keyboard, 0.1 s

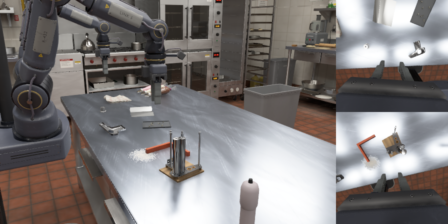R -42 253 964, 0 100 -1, 28 -1 -96, 34. L -333 253 1554, 0 100 0, 32 0 -95, 42. Base. Camera 529, 0 30 96, 100 0 0

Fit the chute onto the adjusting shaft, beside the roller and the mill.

B 1 22 0.0
